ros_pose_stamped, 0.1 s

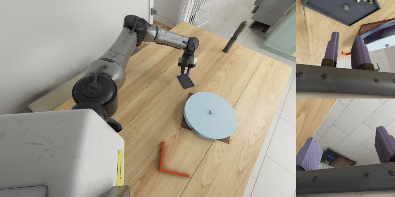R 376 -293 161, 0 0 -100, 100 7 0, 94. L 439 537 71, -5 -55 -83, 79 -54 31, 24. Base. Camera 165 66 621, 4 49 -87, 100 -8 0
right_pose: {position: {x: 0.3757, y: -0.2929, z: 0.1614}, orientation: {x: 0.682, y: 0.731, z: 0.002, w: 0.000}}
right_gripper: {position: 0.0940}
left_pose: {position: {x: 0.4391, y: 0.5370, z: 0.0707}, orientation: {x: 0.864, y: 0.412, z: -0.149, w: 0.249}}
left_gripper: {position: 0.0241}
base: {forward: 0.0000, left: 0.0000, turn_left: 0.000}

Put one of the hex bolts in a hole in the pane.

right_pose: {position: {x: 0.3757, y: -0.2930, z: 0.1611}, orientation: {x: 0.682, y: 0.731, z: 0.002, w: 0.000}}
left_pose: {position: {x: 0.4444, y: 0.5402, z: 0.0654}, orientation: {x: 0.793, y: 0.481, z: -0.221, w: 0.302}}
